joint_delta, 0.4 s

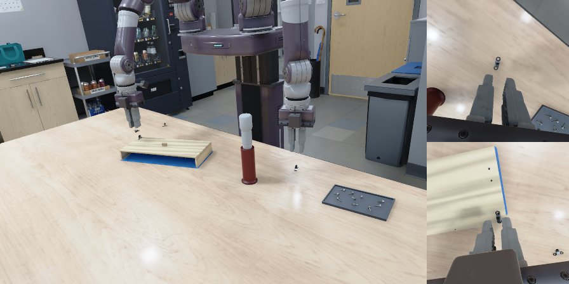R joints -14 52 37 66 0 25 -11, 479 -79 106, -1 0 -100, 42 -91 0, 14. L joints 56 69 1 103 0 7 -32, 269 499 80, -1 -1 -100, -41 91 0, 17. Torso joints 830. Base. Camera 1014 999 487, -60 -70 -39, -73 68 -10

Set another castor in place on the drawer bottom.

L495551509456536478431500 B500500500
